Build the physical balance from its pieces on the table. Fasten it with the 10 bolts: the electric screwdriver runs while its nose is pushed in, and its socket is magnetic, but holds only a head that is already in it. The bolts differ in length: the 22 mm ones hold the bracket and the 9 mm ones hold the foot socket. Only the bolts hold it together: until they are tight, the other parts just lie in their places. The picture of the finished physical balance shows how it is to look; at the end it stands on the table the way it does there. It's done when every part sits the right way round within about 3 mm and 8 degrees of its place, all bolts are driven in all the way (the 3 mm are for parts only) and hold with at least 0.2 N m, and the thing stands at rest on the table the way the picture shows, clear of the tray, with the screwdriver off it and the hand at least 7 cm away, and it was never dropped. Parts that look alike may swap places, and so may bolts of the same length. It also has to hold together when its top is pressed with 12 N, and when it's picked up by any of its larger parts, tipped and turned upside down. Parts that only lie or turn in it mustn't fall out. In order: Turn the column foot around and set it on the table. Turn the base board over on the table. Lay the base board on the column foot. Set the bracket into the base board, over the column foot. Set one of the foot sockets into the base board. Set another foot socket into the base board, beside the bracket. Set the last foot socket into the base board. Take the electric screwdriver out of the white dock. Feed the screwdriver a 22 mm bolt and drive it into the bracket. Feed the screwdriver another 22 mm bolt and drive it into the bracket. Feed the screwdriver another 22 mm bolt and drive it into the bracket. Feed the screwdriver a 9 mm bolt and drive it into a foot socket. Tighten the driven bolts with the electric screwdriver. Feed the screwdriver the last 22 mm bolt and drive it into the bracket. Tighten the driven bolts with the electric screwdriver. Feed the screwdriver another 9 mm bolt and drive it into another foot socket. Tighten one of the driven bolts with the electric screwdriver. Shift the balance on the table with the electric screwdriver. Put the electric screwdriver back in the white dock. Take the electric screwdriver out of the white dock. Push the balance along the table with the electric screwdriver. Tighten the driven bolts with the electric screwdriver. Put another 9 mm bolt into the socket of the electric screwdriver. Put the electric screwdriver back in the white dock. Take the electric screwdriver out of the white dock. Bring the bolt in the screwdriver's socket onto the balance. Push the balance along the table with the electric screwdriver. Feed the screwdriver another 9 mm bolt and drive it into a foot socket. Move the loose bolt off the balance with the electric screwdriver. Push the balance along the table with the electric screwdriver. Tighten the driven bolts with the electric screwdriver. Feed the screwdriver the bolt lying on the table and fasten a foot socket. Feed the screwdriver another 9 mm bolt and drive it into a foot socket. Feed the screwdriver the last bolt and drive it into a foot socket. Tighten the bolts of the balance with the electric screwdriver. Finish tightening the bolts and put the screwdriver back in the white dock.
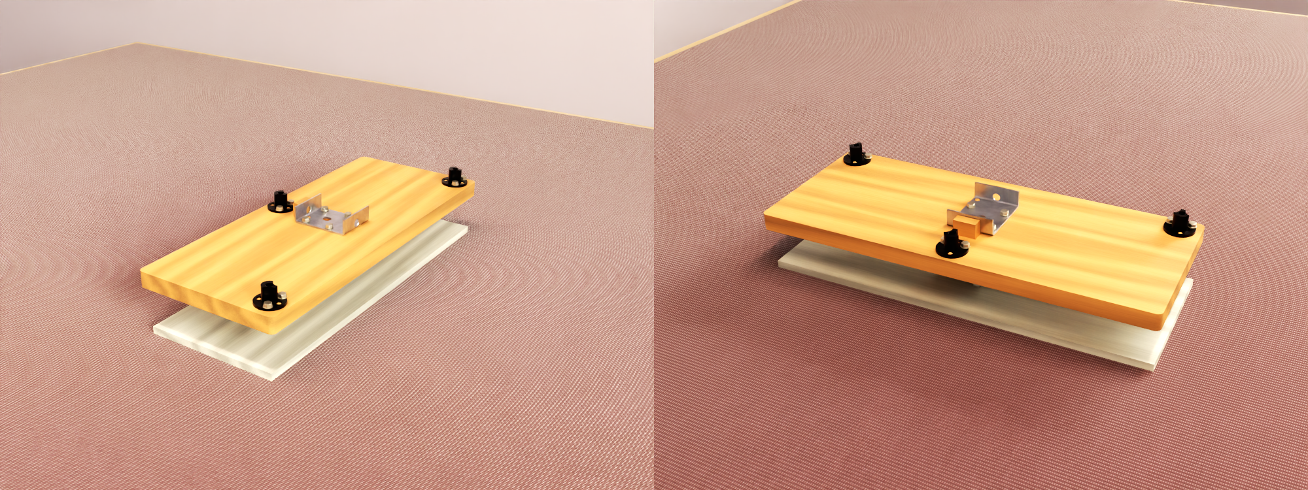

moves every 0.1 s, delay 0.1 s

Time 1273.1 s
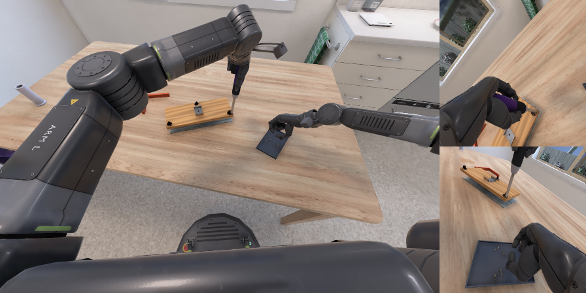C558 R559631347472595485447498584002t517535606i518559607m506543574r490540566l478539560e624551277 L516587374489599497477495403022t515474624i524438625m506436625r490457556l478458551e448545310 E497553

hold
Lt501475492i498510496
L499502499t502470489i497513495m499515494
L499507498t502469488i497514495m499516493
